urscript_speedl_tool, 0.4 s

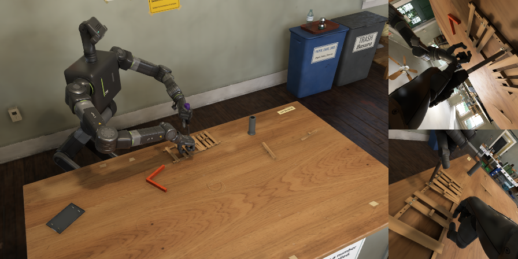R -96 1200 1418, 0 100 0, 84 0 53, 3, tips 17 33 107, 18 61 108, 6 43 74, -10 40 66, -21 39 59. L -40 1068 1546, 87 28 -40, 44 -7 90, 0, tips 65 -96 79, 21 -30 74, 5 -27 63, -11 -25 60, -29 -45 74. Base. Camera 2001, -3 59 80, 100 5 0

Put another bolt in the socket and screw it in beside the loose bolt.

speedl(in_tool([0.000, 0.000, 0.000, 0.00, 0.00, 0.00]), a=5) # right
rq_move(245) # right
set_thumb([0.000, 0.000, 0.000]) # right
set_index([0.000, 0.000, 0.000]) # right
set_middle([0.000, 0.000, 0.000]) # right
set_ring([0.000, 0.000, 0.000]) # right
set_little([0.000, 0.000, 0.000]) # right
speedl(in_tool([-0.004, 0.000, 0.005, 0.00, 0.00, 0.00]), a=5) # left
rq_move(255) # left
set_thumb([0.000, 0.000, 0.000]) # left
set_index([0.000, 0.000, 0.000]) # left
set_middle([0.000, 0.000, 0.000]) # left
set_ring([0.000, 0.000, 0.000]) # left
set_little([0.000, 0.000, 0.000]) # left
set_base([0.000, 0.000, 0.000])
